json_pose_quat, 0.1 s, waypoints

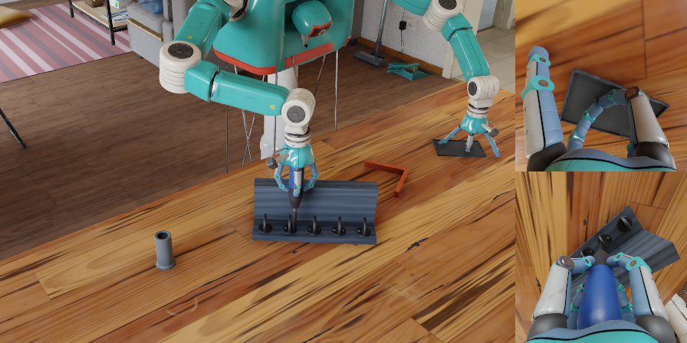R 451 -406 910, 0 0 -100, -75 66 0, 28, tips 0 -20 123, 20 0 122, 0 21 123, -22 0 122. L 537 294 770, -1 0 -100, 37 -93 0, 0, tips 0 6 110, 87 0 116, 0 -6 110, -85 0 117. Base. Camera 1240 -1269 1702, -62 57 -54, 68 73 0
{"right": {"position": [0.451, -0.406, 0.910], "rotation": [0.003, -0.411, 0.912, 0.000], "gripper": 0.028, "thumb": [0.000, -0.020, 0.123], "index": [0.020, 0.000, 0.122], "middle": [0.000, 0.021, 0.123], "ring": [-0.022, 0.000, 0.122]}, "left": {"position": [0.537, 0.294, 0.770], "rotation": [0.001, -0.982, -0.187, 0.004], "gripper": 0.000, "thumb": [0.000, 0.006, 0.110], "index": [0.087, 0.000, 0.116], "middle": [0.000, -0.006, 0.110], "ring": [-0.085, 0.000, 0.117]}, "base": [0.000, 0.000, 0.000]}

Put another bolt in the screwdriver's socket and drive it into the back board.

{"right": {"position": [0.451, -0.406, 0.908], "rotation": [0.002, -0.411, 0.912, 0.004], "gripper": 0.013, "thumb": [0.000, 0.012, 0.101], "index": [-0.021, 0.001, 0.088], "middle": [0.002, -0.022, 0.087], "ring": [0.018, 0.001, 0.090]}, "left": {"position": [0.538, 0.296, 0.778], "rotation": [0.001, -0.982, -0.187, 0.003], "thumb": [0.000, 0.004, 0.109], "index": [0.080, 0.000, 0.120], "middle": [0.000, -0.001, 0.107], "ring": [-0.086, 0.000, 0.117]}}
